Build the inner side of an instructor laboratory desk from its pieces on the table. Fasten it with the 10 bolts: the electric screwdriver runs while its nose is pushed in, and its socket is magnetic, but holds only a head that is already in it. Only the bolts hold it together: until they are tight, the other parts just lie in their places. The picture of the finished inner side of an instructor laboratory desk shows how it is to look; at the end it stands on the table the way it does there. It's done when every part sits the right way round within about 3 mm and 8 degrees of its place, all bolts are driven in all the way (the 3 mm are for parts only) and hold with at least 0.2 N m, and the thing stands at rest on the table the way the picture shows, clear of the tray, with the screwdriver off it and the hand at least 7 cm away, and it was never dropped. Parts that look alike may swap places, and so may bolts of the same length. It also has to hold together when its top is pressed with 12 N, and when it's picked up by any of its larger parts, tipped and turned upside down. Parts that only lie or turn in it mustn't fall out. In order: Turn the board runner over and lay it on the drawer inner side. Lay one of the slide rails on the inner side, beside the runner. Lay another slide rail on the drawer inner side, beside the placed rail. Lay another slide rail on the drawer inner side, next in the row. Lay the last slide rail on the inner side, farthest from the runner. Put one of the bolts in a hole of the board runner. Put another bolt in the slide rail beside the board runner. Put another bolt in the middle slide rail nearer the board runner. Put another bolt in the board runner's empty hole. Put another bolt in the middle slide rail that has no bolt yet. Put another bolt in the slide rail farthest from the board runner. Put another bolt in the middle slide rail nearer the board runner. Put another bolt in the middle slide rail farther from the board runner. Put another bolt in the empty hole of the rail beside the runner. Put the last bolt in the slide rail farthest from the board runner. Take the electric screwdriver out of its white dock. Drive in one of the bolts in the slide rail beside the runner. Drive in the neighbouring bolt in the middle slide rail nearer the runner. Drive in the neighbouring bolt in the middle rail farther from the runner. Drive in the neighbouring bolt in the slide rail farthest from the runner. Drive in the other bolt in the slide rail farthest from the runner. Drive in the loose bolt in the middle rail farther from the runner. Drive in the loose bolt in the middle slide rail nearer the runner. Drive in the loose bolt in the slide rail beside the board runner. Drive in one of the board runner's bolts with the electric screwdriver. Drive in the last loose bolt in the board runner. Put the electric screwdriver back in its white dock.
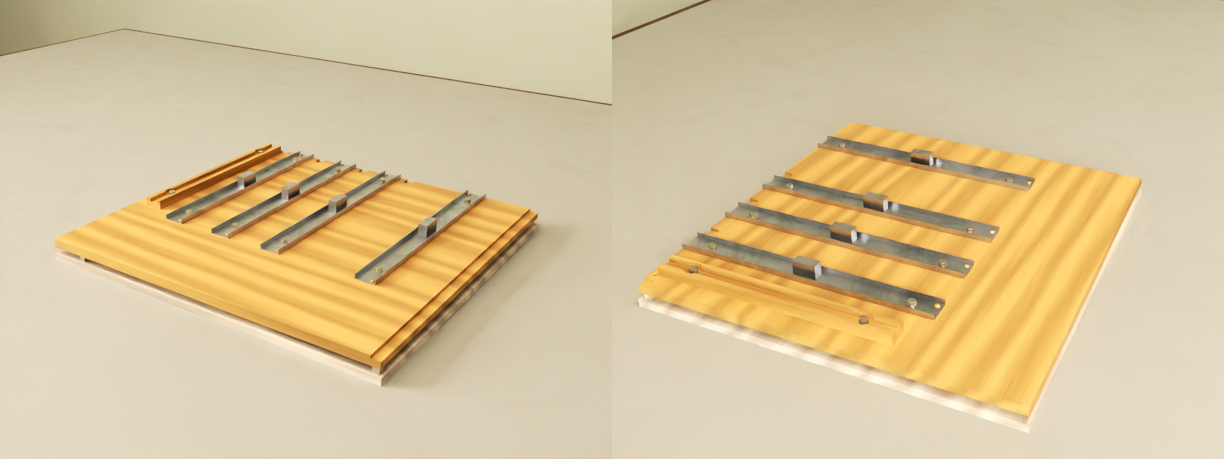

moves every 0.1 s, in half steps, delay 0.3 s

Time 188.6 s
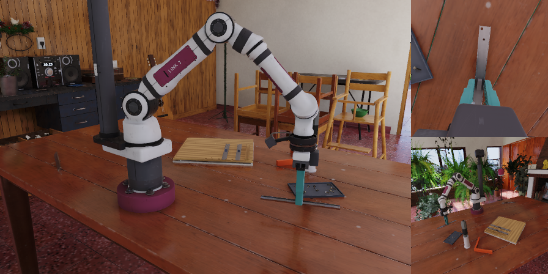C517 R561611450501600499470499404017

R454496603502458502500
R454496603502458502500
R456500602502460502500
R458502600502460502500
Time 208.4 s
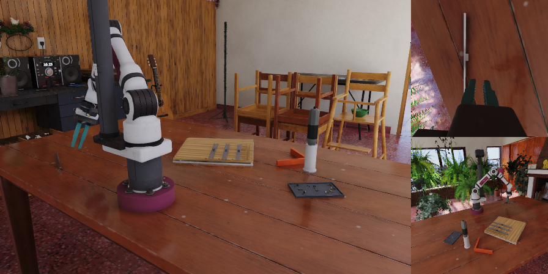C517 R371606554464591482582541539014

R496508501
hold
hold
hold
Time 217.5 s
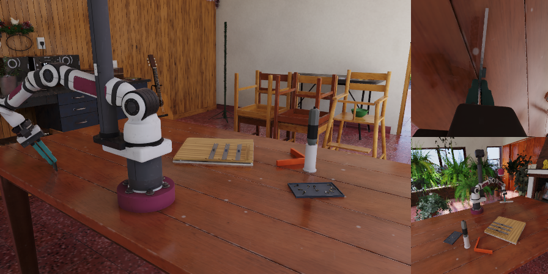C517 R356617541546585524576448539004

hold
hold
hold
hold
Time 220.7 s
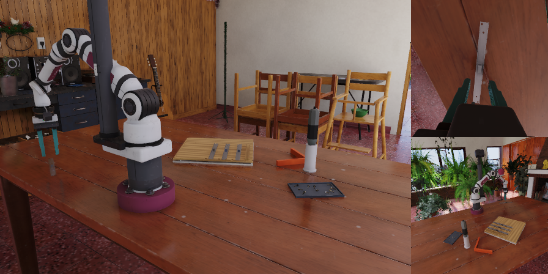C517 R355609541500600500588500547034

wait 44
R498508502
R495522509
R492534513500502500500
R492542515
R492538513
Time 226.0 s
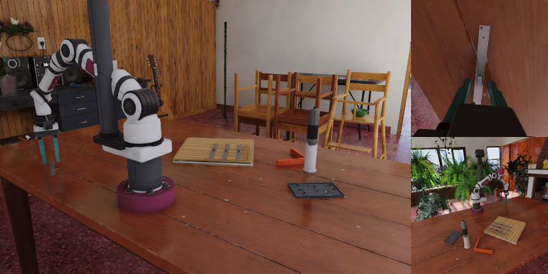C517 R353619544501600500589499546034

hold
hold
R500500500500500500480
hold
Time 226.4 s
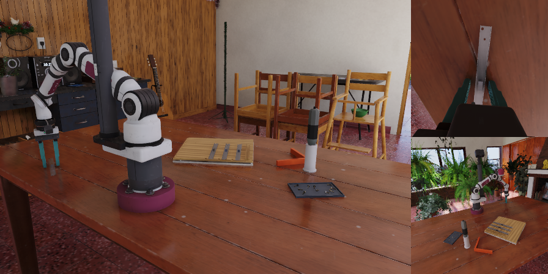C517 R352622545500600500589500546034

hold
hold
R500500500500500500494
hold
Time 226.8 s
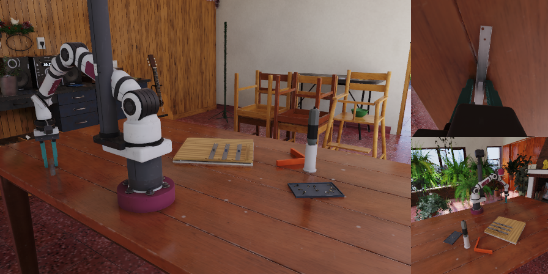C517 R352622545500600500589500546018

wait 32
R502490500
R504472499500502500500
R512458502500508498500
R529454506498520496500
R552462510497534494500
R570478513497546492500
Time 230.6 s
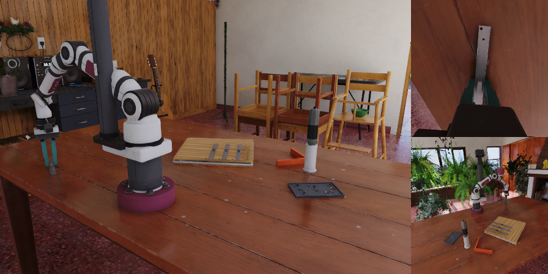C517 R352619544500600500589500545017

R579492516495554491500
R577498519495556491500
R573500519497556490500
R573500519499556490500
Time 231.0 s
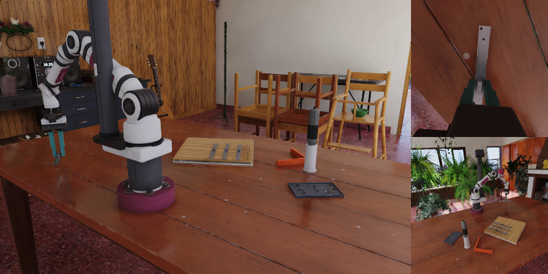C517 R362612546502600498597498524017

R573500519499554492500
R573498517499554492500
R572496515499556492500
R568498516499556492500
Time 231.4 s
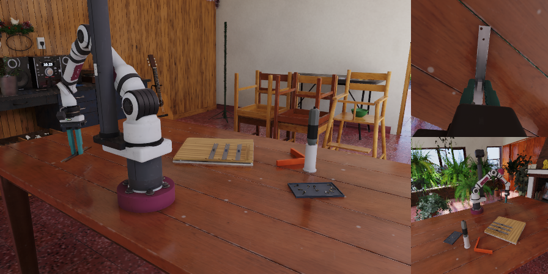C517 R378612550506600493598493483017

R569500518499556492500
R568498516501556492500
R570496513501556492500
R568500514501554492500
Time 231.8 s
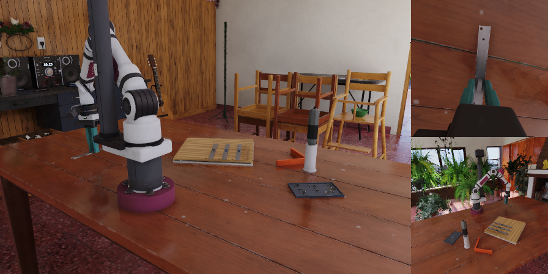C517 R393611554507599490583489446017

R566502514501554492500
R566502516501556492500
R567502518501556494500
R565502518501556494500
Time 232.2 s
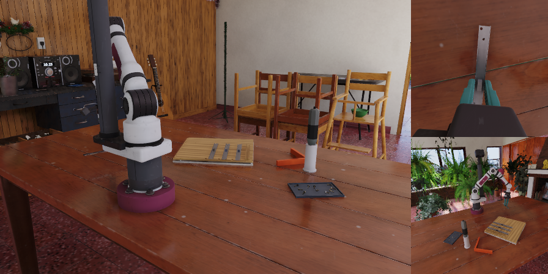C517 R408611557507599487554485417017

R565502516503556494500
R566500514503554494500
R566498514503554494500
R564496514503556494500
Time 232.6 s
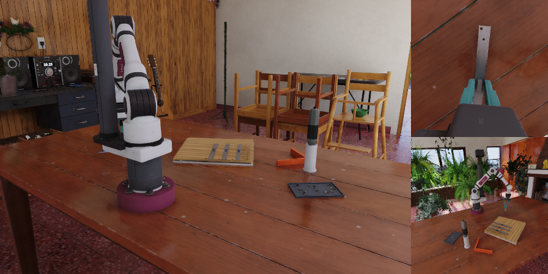C517 R421611560505599485516484402017

R565494516503556494500
R567494518503554494500
R567496520503554494500
R563498518505556493500
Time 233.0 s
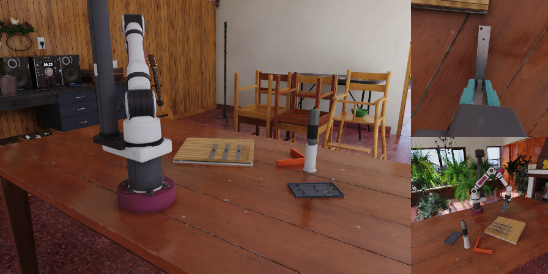C517 R435611563502599486475487404017

R563500516505556493500
R566500516505554493500
R569500520505554495500
R569500522505556495500
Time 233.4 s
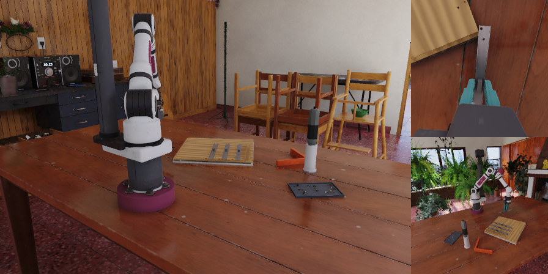C517 R449610567500599488438490422017

R567502522507556495500
R567502520507554495500
R567500520507554495500
R569498520507556495500
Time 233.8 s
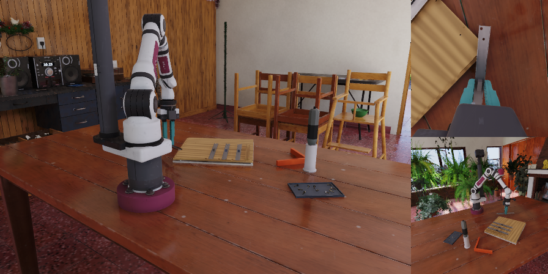C517 R463610571498600491412494453017

R565502518507552495500
R552512516505540495500
R535524510503526496500
R519528506504514498500
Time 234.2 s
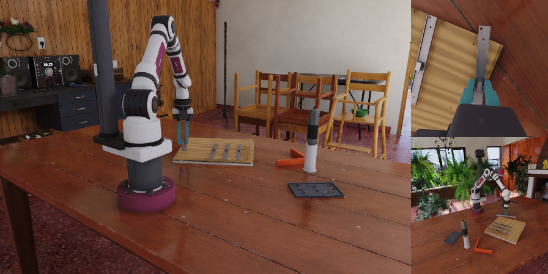C517 R478610575498600497400498492017

R508524501
R502512502
hold
hold
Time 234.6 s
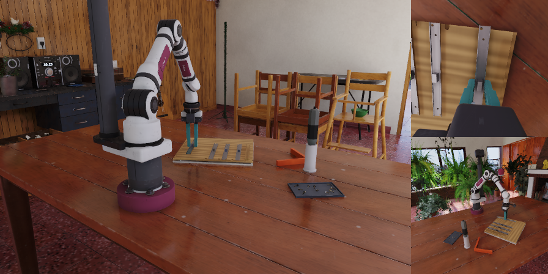C517 R486614577500600500401500513017

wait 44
R500502500
R500504500
R498504500500502500500
R498504500
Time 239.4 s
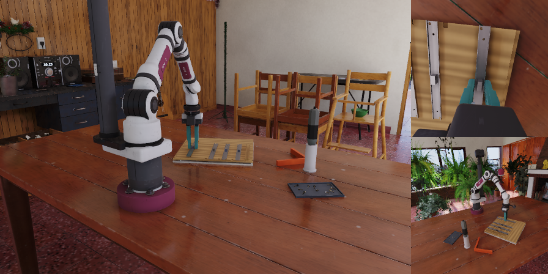C517 R486616577500600501401500513017

R498504498
R498504498
R500504500
R500504502
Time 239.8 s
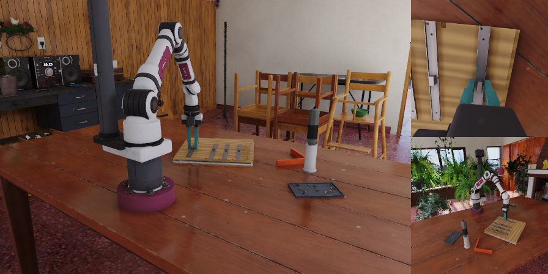C517 R486617577500600501401500514017

R500506502500500500514
R500504500500500500510
hold
hold
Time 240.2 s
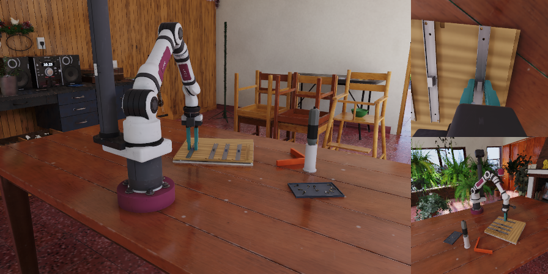C517 R486617577500600500401500514017

hold
hold
hold
hold
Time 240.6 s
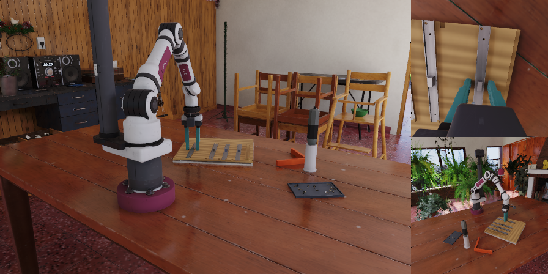C517 R486617577500600500401500514031

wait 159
R500494500
R501478496500498500500
R512468484500492500500
R530472464500482500500
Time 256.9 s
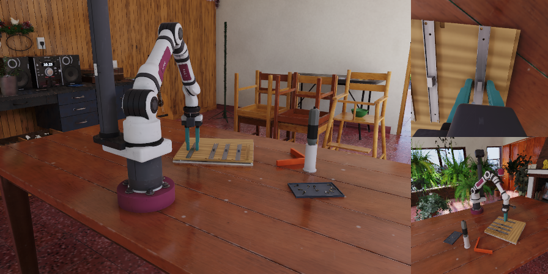C517 R486617577500600500401500514027

R548482446498472500500
R562492434496464499500
R569498427496460499500
R573498422496458499500
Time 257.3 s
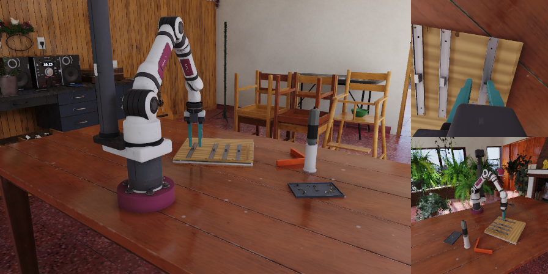C517 R490612572500600501400500505027

R573496420496458499489
R572496418496458499500
R574496416496458497500
R576496416494458497500
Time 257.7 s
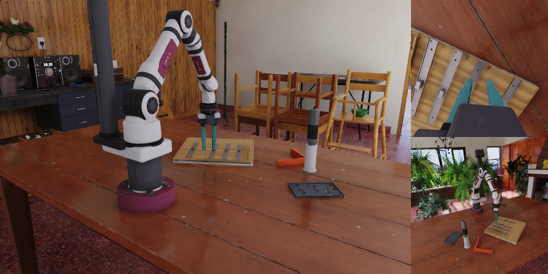C517 R504611556500600499403500476027

R578498418494456497500
R579500420496456497500
R579502420496458497500
R579504420496458497500
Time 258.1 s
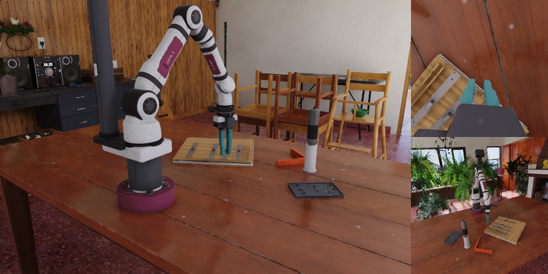C517 R520610539502600498415500447016

R576504418495458495500
R576500416495458495500
R578500416495458495500
R578500418496458497500
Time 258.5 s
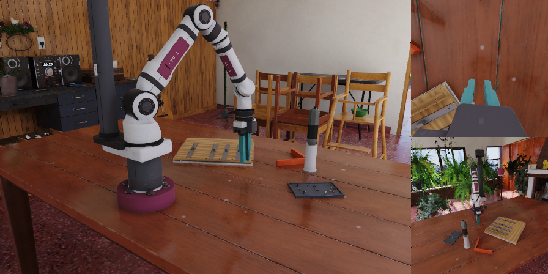C517 R535610524503600497433500426016

R579502420498458496500
R577502420497458494500
R571504423497460494500
R568502431498464496500
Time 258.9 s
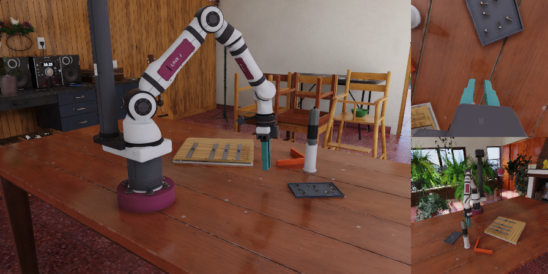C517 R553610504506600498462500408016

R556504449498472496500
R532514470498482496500
R514518486
hold
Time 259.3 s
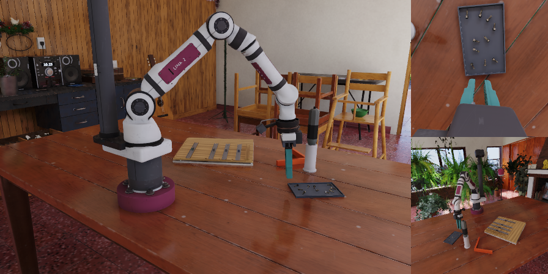C517 R567611489509600500488501401016

hold
hold
hold
hold
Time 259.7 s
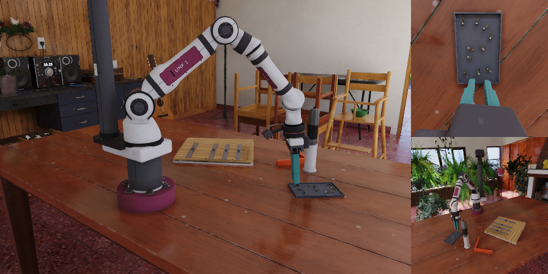C517 R570614486510600499494500400016

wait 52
R502508500500500500494
R504524501
R506534503500502500500
R506534503
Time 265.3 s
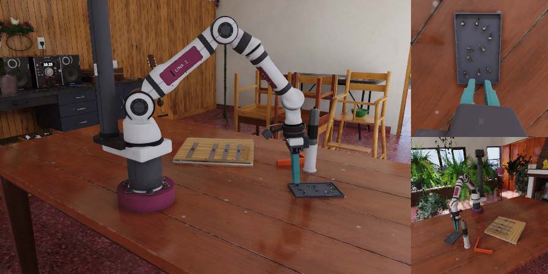C517 R570614486510599499494500400016

R504526501
R502516500
hold
hold
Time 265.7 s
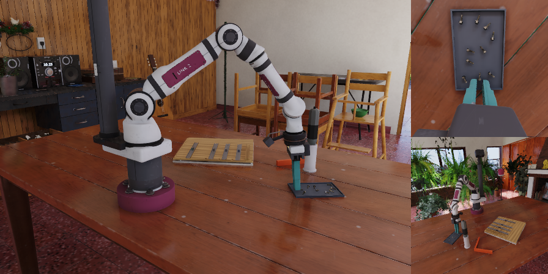C517 R571620487510600499493500400010

R502504500500500498490
hold
hold
hold
hold
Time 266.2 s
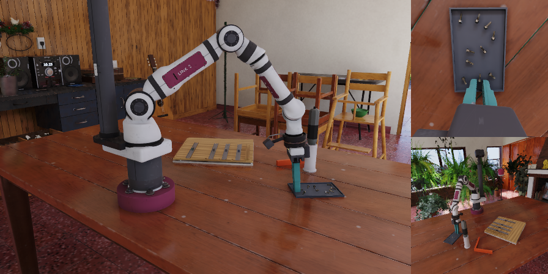C517 R571621487510599499493500400006

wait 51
R498502500
R498486500500500502500
R495468505501502504500
R486462520502508514500
